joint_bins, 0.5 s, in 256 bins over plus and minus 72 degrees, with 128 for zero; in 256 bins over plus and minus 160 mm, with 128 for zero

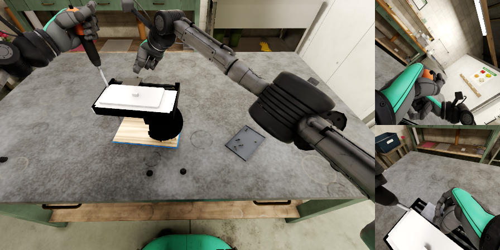R joints 83 -4 -59 47 66 -62 50, 627 173 228, -28 57 -78, 96 16 -22, 0, tips 17 41 106, 20 51 108, 7 44 65, -10 42 57, -21 41 52. L joints 39 58 -22 102 118 -18 39, 607 204 401, 27 -96 7, -96 -27 -9, 0, tips 36 -64 103, 20 -36 70, 5 -35 70, -9 -32 64, -22 -32 60. Torso joints 243. Base. Camera 137 -1 530, 64 -1 -77, -1 -100 0

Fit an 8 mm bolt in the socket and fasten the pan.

128 128 128 129 128 128 128 0 128 128 128 128 128 128 128 128 128 128 128 128 128 128 128 128 129 127 129 128 129 129 0 128 128 128 128 128 128 128 128 128 128 128 128 128 128 128 128 128 128 128
